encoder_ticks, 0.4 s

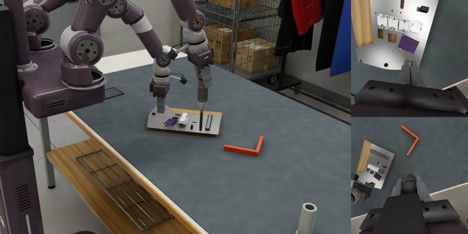R joints 11 23 12 113 0 16 1, 465 -266 302, 25 -5 -97, -19 -98 0, 36. L joints -24 52 47 48 0 33 157, 477 7 84, -1 1 -100, -73 -69 0, 6. Torso joints 814. Base. Camera -431 -1282 845, 54 71 -45, 80 -60 2
2168,2309,2189,3338,2044,2234,2062,36,1779,2637,2582,2599,2042,2422,3838,6,814,0,0,2048

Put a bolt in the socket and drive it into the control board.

2168,2309,2190,3338,2043,2234,2063,27,1867,2528,2678,2667,1955,2370,3720,4,815,0,0,2048
